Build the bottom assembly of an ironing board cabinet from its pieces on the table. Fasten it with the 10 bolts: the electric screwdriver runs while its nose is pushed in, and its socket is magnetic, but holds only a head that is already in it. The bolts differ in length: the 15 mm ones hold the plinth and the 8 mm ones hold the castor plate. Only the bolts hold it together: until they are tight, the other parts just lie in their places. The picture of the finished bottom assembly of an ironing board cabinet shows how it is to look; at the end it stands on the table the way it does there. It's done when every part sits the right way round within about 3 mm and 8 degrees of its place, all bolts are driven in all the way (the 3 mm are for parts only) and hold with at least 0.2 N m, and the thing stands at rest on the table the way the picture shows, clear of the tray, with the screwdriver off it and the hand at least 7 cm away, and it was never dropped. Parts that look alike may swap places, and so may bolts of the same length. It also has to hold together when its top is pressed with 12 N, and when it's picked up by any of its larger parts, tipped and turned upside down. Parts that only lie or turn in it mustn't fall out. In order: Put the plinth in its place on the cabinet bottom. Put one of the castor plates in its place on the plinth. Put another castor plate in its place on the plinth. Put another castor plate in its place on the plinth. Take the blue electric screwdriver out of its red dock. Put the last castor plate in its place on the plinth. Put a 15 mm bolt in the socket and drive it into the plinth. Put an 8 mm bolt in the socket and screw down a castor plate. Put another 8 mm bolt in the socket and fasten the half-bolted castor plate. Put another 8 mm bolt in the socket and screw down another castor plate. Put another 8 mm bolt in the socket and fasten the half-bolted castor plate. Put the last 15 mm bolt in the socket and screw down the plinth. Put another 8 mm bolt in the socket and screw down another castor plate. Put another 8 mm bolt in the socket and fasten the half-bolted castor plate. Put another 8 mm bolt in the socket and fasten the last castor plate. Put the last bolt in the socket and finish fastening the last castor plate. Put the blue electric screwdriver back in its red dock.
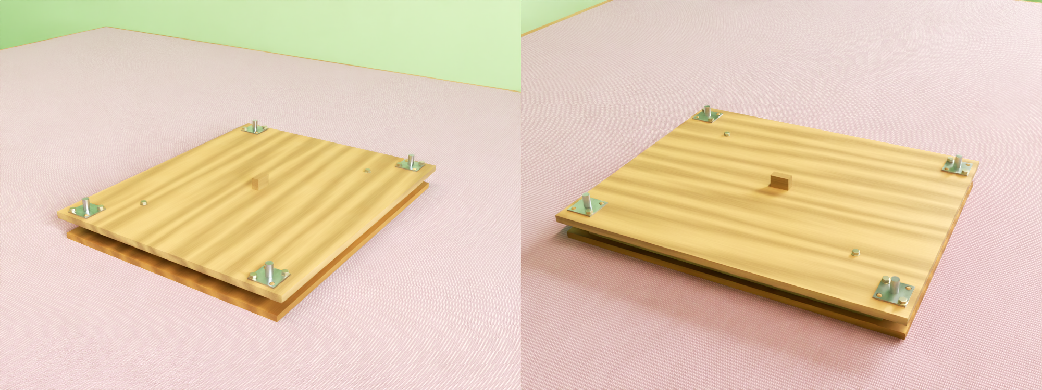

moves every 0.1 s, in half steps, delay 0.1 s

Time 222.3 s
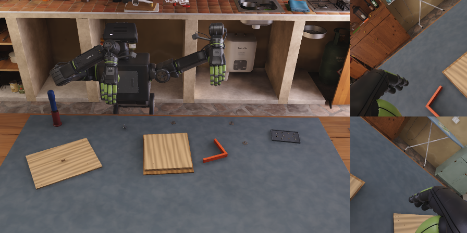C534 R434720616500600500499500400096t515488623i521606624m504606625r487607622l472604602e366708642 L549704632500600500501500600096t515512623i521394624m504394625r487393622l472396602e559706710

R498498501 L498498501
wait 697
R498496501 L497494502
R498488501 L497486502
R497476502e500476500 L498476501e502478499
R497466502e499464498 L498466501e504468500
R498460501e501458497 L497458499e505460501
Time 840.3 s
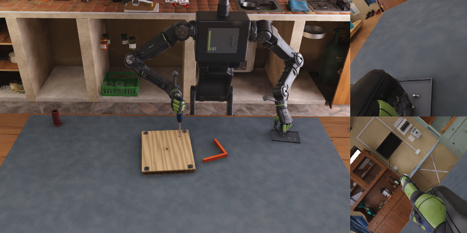C534 R522734617576496435435492425000t565595580i522545573m505544573r489542573l471545571e448724714 L646795642482598489464504593000t518461606i519448608m506456571r490459562l479460557e682733736

R509480499501496497500 L490490492500502500500
R516474500499492494500 L481486484500506500500
R528468499498490489500 L468482475500512500500
R539462499498486485500 L458478465500516500500
R547460497498482482500 L453480461499516503500
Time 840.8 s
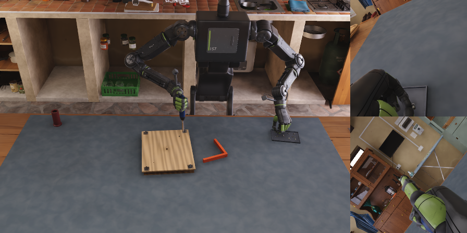C534 R527727616579490440439496421000t565595580i522545573m505544573r489542573l471545571e449725712 L640792637482598490470504595000t518461606i519448608m506456571r490459562l479460557e682734729

R552462496497480480500 L453482461499516505500
R555462497497480480500 L458484465500516507500
R555464497497480480500e527524472 L466486471498512508500
R555464494496478479500 L472488477497510511500
R556466492496478479500 L475490482498508513500
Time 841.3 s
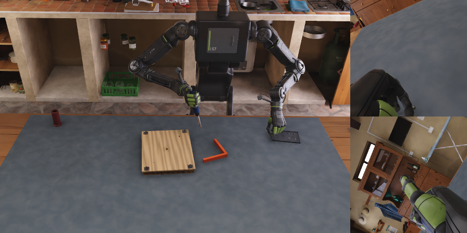C534 R542717615585472456455504411000t565595580i522545573m505544573r489542573l471545571e457733705 L629788628475597492482503598000t518461606i519448608m506456571r490459562l479460557e680737719

R555468490498480478500 L482492485498508513500
R552470489498480478500e544530468 L485494488498506513500
R554472488496480479500 L489494490498504513500
R554474488496480479500e553528468 L489494493498504515500
R554474485496478479500 L491494494498504515500
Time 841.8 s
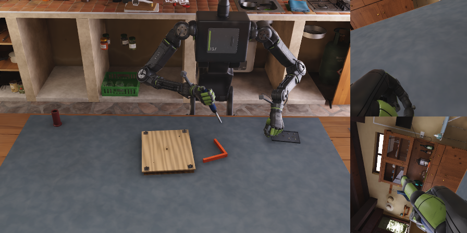C534 R557709612584453474474508404000t565595580i522545572m505544573r489542573l471545571e471742696 L624786624463593493488502599000t518461606i519448607m506456571r490459562l479460557e680736716

R555476483497478480500 L491494494498504513500
R556478480497480480500 L491496494498504513500
R551480480496482479500 L491496494498502513500
R546484484497482480500 L491494494498502513500
R541484487500484484500 L492494495498502513500
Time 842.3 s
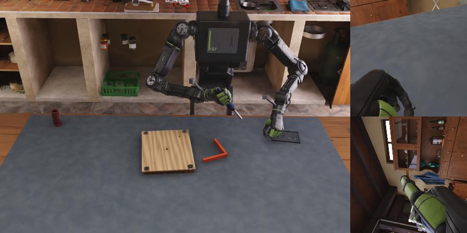C534 R571703608577438489492508401000t565595580i522545572m505544573r489541573l471545571e480742684 L621785622453588493491502600000t518461606i519448607m506456571r490459562l479460557e681735714

R530486491500488488500 L492496495498502513500
R518490496499494494500 L491496496498502513500
R508494498501498497500 L491496496500502512500
L491494496500502512500
R498496501500500500500 L492496495498502513500
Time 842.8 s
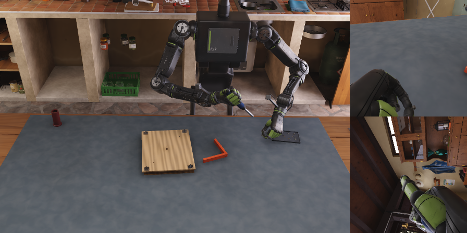C534 R578701605572430497502507400000t565595580i522545572m505544573r489541573l471545571e485739676 L619785620442581494493502600000t518461606i519448607m506456571r490459562l479460557e683733712

L492496495499502514500
L492496495499502514500
L491496496498502513500
L491496496498500513500
L492496495499500514500
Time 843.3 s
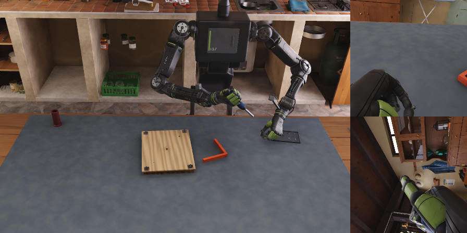C534 R578701605572430497502507400000t565595580i522545572m505544573r489541573l471545571e485739676 L616784618432573495494502600000t518461606i519448607m506456571r490459562l479460557e684732710

L491496494499502514500
L491496494499502514500e505490481
L490498495500500516500
R498496504499500498500 L491496494499500517500e491508494
R498496504 L490496495499500517500
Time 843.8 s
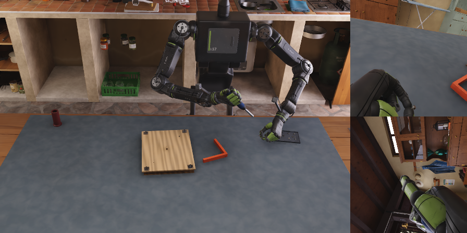C534 R578701605572430497502507400000t565595580i522545572m505544573r489541573l471545571e485739676 L614783616422562496495501600000t518461606i519448607m506456571r490459562l479460557e684731706

L491496494499500517500
L487496494500500519500
L487494494499500522500
L486492492499500522500
L486492492498500520500
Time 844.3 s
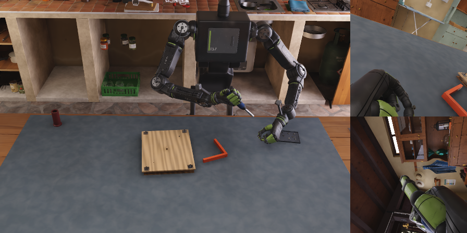C534 R578701605571430497502506400000t565595580i522545572m505544573r489541573l471545571e485739676 L611782614412547495495500600000t518461606i519448607m506456571r490459562l479460557e675740709

L487492494500500519500
L488492496499500517500
L490490495498500513500
L492490498500500507500
hold
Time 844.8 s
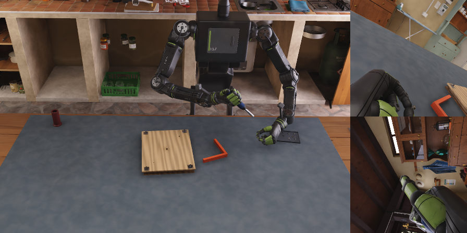C534 R578701605571430497502506400000t565595580i522545572m505544573r489541573l471545571e485739676 L608780611406533495495500600000t518461606i519448607m506456571r490459562l479460557e669745709

hold
L498496501
hold
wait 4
L497494502
hold
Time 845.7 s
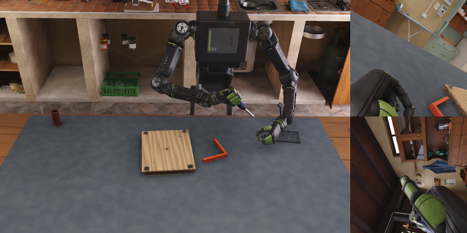C534 R578701605571430497502506400000t565595580i522545572m505544573r489541573l471545571e485739676 L608779611406533495495500600000t518461606i519448607m506456571r490459562l479460557e669745709

Lr500501501l500501500
hold
Lm500500501
hold
hold
Ll501500501
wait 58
R499500503498498501500
R503504505494494501500
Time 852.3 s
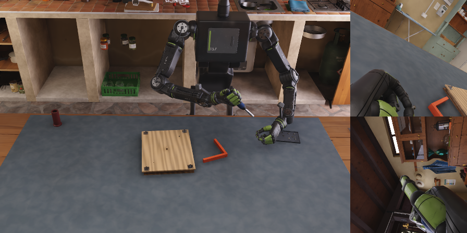C534 R578701605571430497502506400000t565595580i522545572m505544573r489541573l471545571e485738675 L607779611406533495495500600000t518461606i519448607m507456571r490460564l479461558e669745709

R506514510487488501500
R510528517478480502500
R514540522472474503500
R518546526465470505500
R518550529465470505500 L499496503
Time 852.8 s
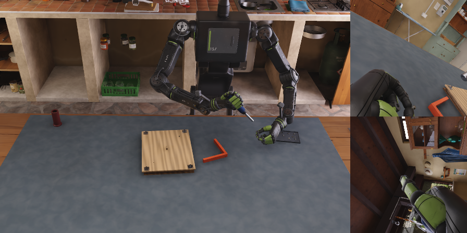C534 R581709609571433522519488402000t565595580i522545572m505544573r489541573l471545571e487730666 L607779611406533495495500600000t518461606i519448607m507456571r490460564l479461558e669745709

R515550528467470504500
R515544524473476502500
R513534518482484502500
R513526513489492502500
R511516507
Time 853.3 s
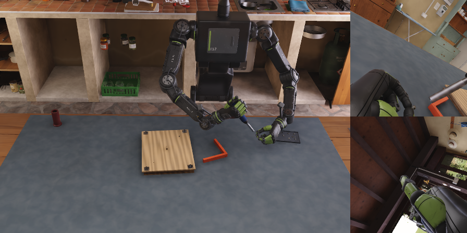C534 R585721616566443550538468413000t565595580i522545572m505544573r489541573l471545571e497729661 L608779611406533495495500600000t518461606i519448607m507456571r490460564l479461558e669745709

R508510505
R504506502
R501502502
hold
hold
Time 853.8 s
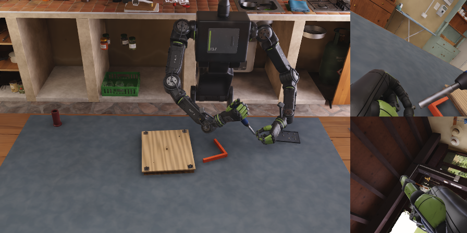C534 R587725616566445551539467414000t565595580i522545572m505544573r489541573l471545571e501730661 L608779611406533495495500600000t518461606i519448607m507456571r490460564l479461558e669745709

hold
R499496503497500499500
hold
hold
Li500500501
hold
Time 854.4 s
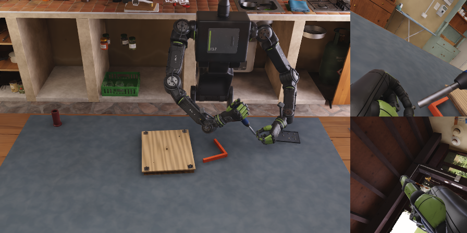C534 R588725616565445552539466415000t565595580i522545572m505544573r489541573l471545571e502730660 L608779611406533495495500600000t518461606i519448607m507456571r490460564l479461558e669745709

Li500501500
Lt500499500i500501499
R498496504
hold
hold
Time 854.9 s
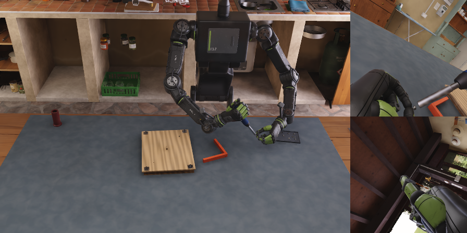C534 R587725616565445552539466415000t565595580i522545572m505544573r489541573l471545571e502730661 L608779611406533495495500600000t518461606i519448608m507456571r490460564l479461558e669745709

hold
hold
hold
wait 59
L498496501502502499500
L498494501504506500500
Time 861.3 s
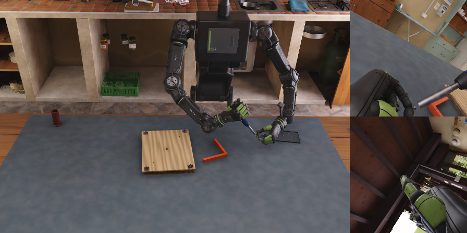C534 R587725616565445552539466415000t565595580i522545572m505544573r489541573l471545571e502730661 L607778611406533496495500600000t518461606i519448608m507456571r490460564l479461558e670745709

L498492501507510500500
L498490501507510500500e513484476
L498492501505508501500
L498494501503504501500
hold
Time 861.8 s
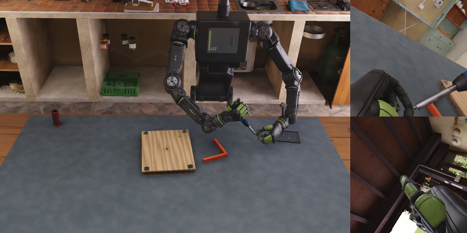C534 R587725616565445552539466415000t565595580i522545572m505544573r489541573l471545571e502730661 L607777611405532504503494600000t518461606i519448608m507456571r490460564l479461558e672742705

L497494502
L497494502
L497496502497496499500
L496498500497498499500
L496498500503506501500
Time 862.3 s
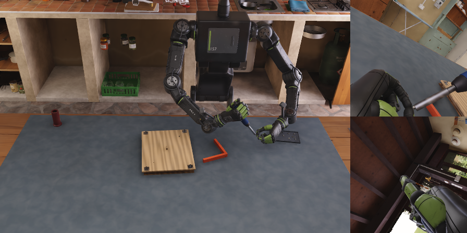C534 R587725616565445552539466415000t565595580i522545572m505544573r489541573l471545571e502730661 L607777611405532503502495600000t518461606i519448608m507456571r490460564l479461558e672742705

L496498500
L497498502497494499500
L497498502
L496498500503506501500
hold
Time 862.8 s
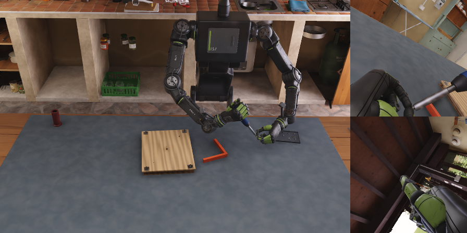C534 R587725617565445552539466415000t565595580i522545572m505544573r489541573l471545571e502730661 L606777611405532505503494600000t518461606i519448608m507456571r490460564l479461558e671742704

L496498500497496499500
L495498503495490499500
L496496505499498498500
L498498501504506500500
L500498500507510500500
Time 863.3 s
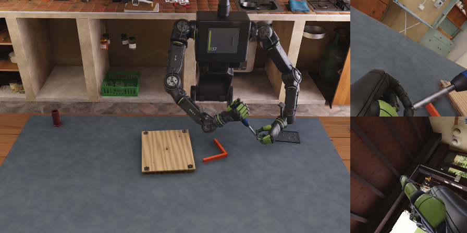C534 R587725617566445552539466415000t565595580i522545572m505544573r489541573l471545571e502730661 L606777611405532505503494600000t518461606i519448608m507456571r490460564l479461558e671742704

L500496500507512500500
L501494502507510500500
L501494502503502501500
L500494504493492500500
L500494507487484498500
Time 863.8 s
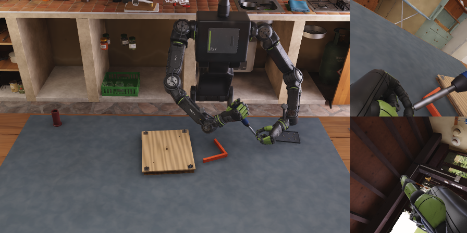C534 R587725616565445552539466415000t565595580i522545572m505544573r489541573l471545571e502730661 L607777611406532509506492599000t517461606i519448608m507456571r490460564l479461558e672741702

L499496505487482498500
L499496503490488499500
L499496503502502499500
L500496500510514501500
L499496498513518502500
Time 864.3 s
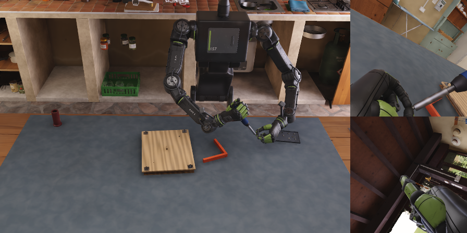C534 R587725616566445552539466415000t565595580i522545572m505544573r489541573l471545571e502730661 L607776612405532504503494600000t517461606i519448608m507456571r490460564l479461558e672742704

L498496501e507488477
L499494503497498499500
L498496504493492500500
L498500504495494499500
L497504502
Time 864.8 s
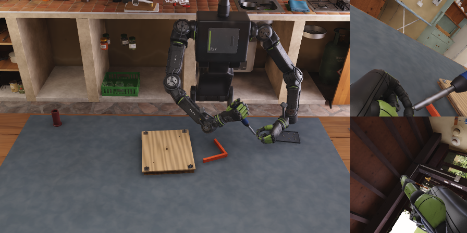C534 R587725617566445552539466415000t565595580i522545572m505544573r489541573l471545571e501730661 L607776612405532505504494600000t518461606i519447608m507456571r490460564l479461558e672741704

L498506501
L500504500
L503502501
L504502502
L502502503
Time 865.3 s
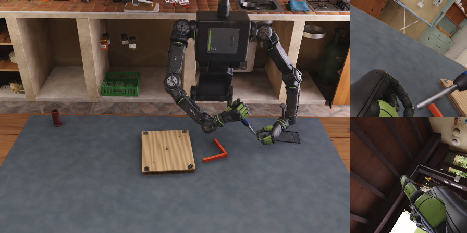C534 R587725616565445552539466415000t565595580i522545572m505544573r489541573l471545571e502730661 L608778611406532505503494600000t518461606i519447608m507456571r490460564l479461558e672742704

R497496502500500500500 L499502503
L499500503
hold
hold
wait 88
L497496502505506501500
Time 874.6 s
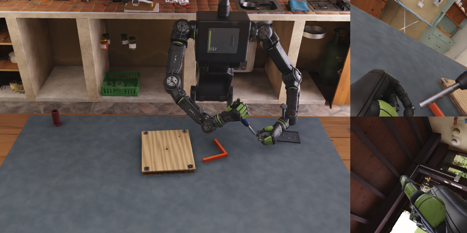C534 R587725616565445552539466414000t565595580i522545572m505544573r489541573l471545571e501730661 L608779612406532505503494600000t518461606i519447608m507456571r490460564l479461558e671742704

L496494500513516502500
R499496503 L495490499517524501500
L494492501520526502500
L494492501514522501500
hold
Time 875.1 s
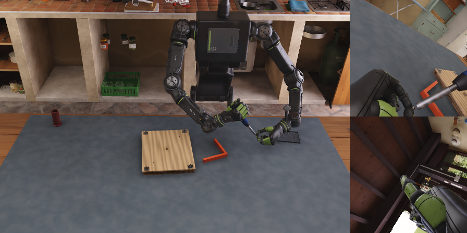C534 R587725616565445552539466414000t565595580i522545572m505544573r489541573l471545571e501730661 L607778612408529525521481596000t518461606i519447608m507456571r490460564l479461558e671739694

L497492502502502499500
hold
L497496502498498501500
L497496502496496500500
L494498501499498498500
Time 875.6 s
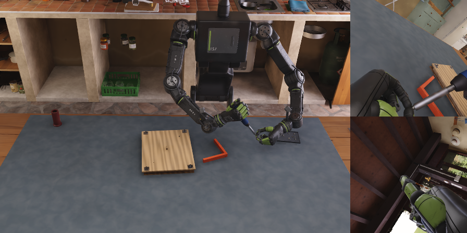C534 R587725616565445552539466414000t565595580i522545572m505544573r489541573l471545571e501730661 L606777612408528527522480595000t518461606i519447608m507456571r490460564l479461558e671739694

L496498500504506500500
L496498500
L497496502496494500500
L495498503495494499500
L495498503504508500500
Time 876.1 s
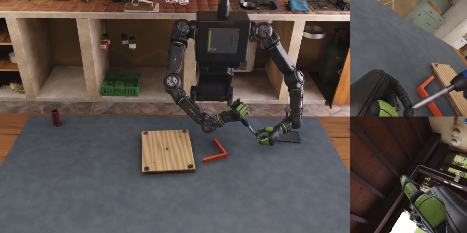C534 R587725616566445552539466414000t565595580i522545572m505544573r489541573l471545571e501730661 L606777612408529526521481596000t518461606i519447608m507456571r490460564l479461558e671739694

L496498500505508501500
L497498499496494500500
L497498502492490498500
L498498504499498498500
L497498502505506501500
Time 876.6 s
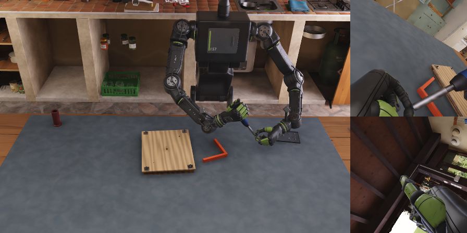C534 R587725616566445552539466414000t565595580i522545572m505544573r489541573l471545571e501730661 L605777612408529526521481596000t518461606i519448608m507456571r490460564l479461558e671739694

L497498499508510502500
L500496500507512500500
L501496502507510500500
L499494503502502499500
L500494504493492500500
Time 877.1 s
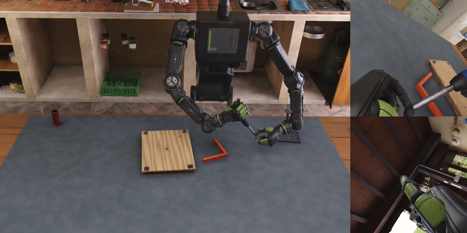C534 R587725616566445552539466414000t565595580i522545572m505544573r489541573l471545571e501730661 L606777612410526535529475592000t518461606i519448608m507456571r490460564l479461558e669738690

L501494506487484498500e516502530
L501496506486480497500
hold
Rm500500495 L501496502503504501500
L499496498511516503500
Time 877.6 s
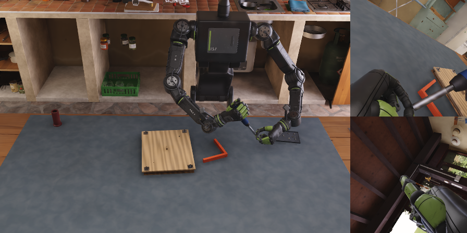C534 R588725617565445552539466414000t565595580i522545572m505544573r489541573l471545571e502730661 L606777612407530523518483597000t518461606i519447608m507456571r490460564l479461558e672738695

L499496498513518502500
hold
L500496504497496499500
L499498505492490498500
L498500504495494499500
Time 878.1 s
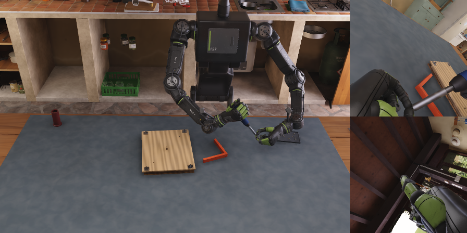C534 R587725616565445552539466414000t565595580i522545572m505544573r489541573l471545571e502730661 L606776612409528530525478594000t518461607i519447608m507456571r490460564l479461558e672738693

L498502501
L500502500
L500504500
L501504502
L502504503
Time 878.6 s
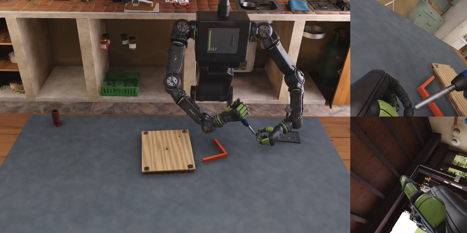C534 R587725616565445552539466414000t565595580i522545572m505544573r489541573l471545571e501730661 L607778612408528529523480595000t518460606i519448608m507456571r490460564l479461558e671738693

L502502503
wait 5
L499498503
hold
hold
hold
hold
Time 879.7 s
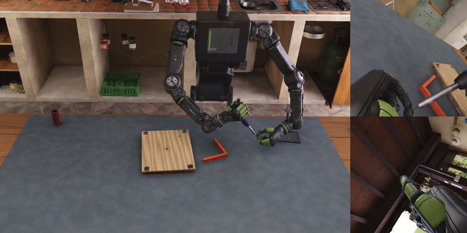C534 R587725616565445552539466414000t565595580i522545572m505544573r489541573l471545571e501730661 L607779612408528529523480595000t518460606i519448608m507456571r490460564l479461558e671738693

hold
hold
hold
hold
hold
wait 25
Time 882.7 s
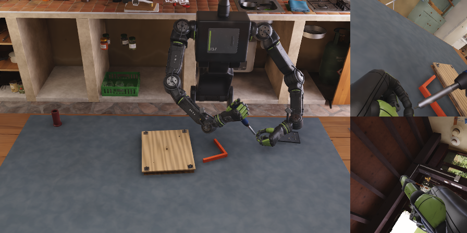C534 R587725616565445552539466414000t565595580i522545572m505544573r489541573l471545571e501730661 L607779612408528529523480595000t518460606i519448608m507456571r490460564l479461558e671738693

hold
hold
hold
hold
hold
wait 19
